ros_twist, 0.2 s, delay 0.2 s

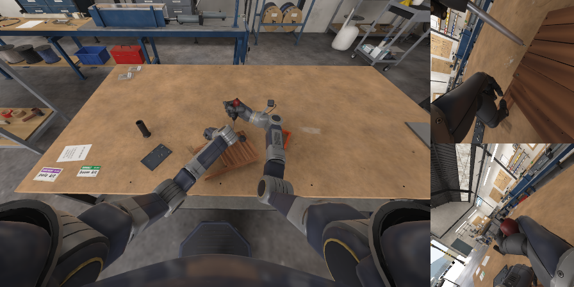R 605 -32 253, -23 97 3, 97 23 6, 0, tips 35 65 102, 20 38 68, 5 37 68, -10 32 64, -22 30 61. L 560 23 53, -4 34 -94, -99 -13 0, 1, tips 17 -35 106, 18 -59 108, 7 -43 74, -10 -40 66, -21 -39 59. Base. Head 0 55. Camera 107 -1 698, 57 0 -82, 0 -100 0

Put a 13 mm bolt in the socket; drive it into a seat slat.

right_twist: {linear: {x: -0.008, y: 0.012, z: -0.002}, angular: {x: 0.00, y: 0.00, z: 0.00}}
right_gripper: {position: 0.000}
right_thumb: {thumb_x: 0.000, thumb_y: 0.000, thumb_z: 0.000}
right_index: {index_x: 0.000, index_y: 0.000, index_z: 0.000}
right_middle: {middle_x: 0.000, middle_y: 0.000, middle_z: 0.000}
right_ring: {ring_x: 0.003, ring_y: 0.005, ring_z: 0.000}
right_little: {little_x: 0.000, little_y: 0.000, little_z: 0.000}
left_twist: {linear: {x: 0.000, y: 0.000, z: 0.000}, angular: {x: 0.00, y: 0.00, z: 0.00}}
left_gripper: {position: 0.001}
left_thumb: {thumb_x: 0.000, thumb_y: 0.000, thumb_z: 0.000}
left_index: {index_x: 0.000, index_y: 0.000, index_z: 0.000}
left_middle: {middle_x: 0.000, middle_y: 0.000, middle_z: 0.000}
left_ring: {ring_x: 0.000, ring_y: 0.000, ring_z: 0.000}
left_little: {little_x: 0.000, little_y: 0.000, little_z: 0.000}
cmd_vel: {linear: {x: 0.000, y: 0.000}, angular: {z: 0.00}}
head: {pan: 0.00, tilt: 0.00}
